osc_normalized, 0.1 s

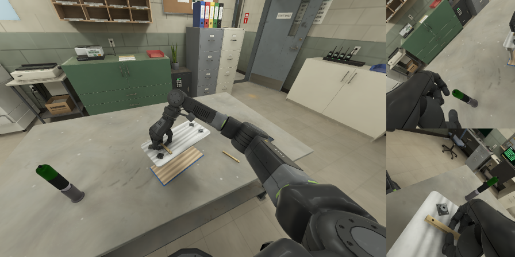R 502 -83 948, 0 0 -100, -30 95 0, 0, tips 18 34 107, 19 55 108, 6 44 68, -10 41 61, -22 39 56. L 406 290 1152, 0 0 -100, -98 21 0, 17, tips 17 -25 107, 17 -69 108, 6 -43 74, -10 -41 66, -21 -39 59. Base. Head -24 36. Camera 99 -35 1377, 70 -33 -63, -41 -91 2

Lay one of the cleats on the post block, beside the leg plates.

[0.000, 0.000, 0.000, 0.000, 0.000, 0.000, 0.97, 0.000, 0.000, 0.000, 0.000, 0.000, 0.000, 0.000, 0.000, 0.000, 0.000, 0.000, 0.000, 0.000, 0.000, 0.000, 0.000, 0.000, 0.000, 0.000, 0.000, 0.000, 0.66, 0.000, 0.000, 0.000, 0.000, 0.000, 0.000, 0.000, 0.000, 0.000, 0.000, 0.000, 0.000, 0.000, 0.000, 0.000, 0.000, 0.000, 0.000, 0.000, 0.000]
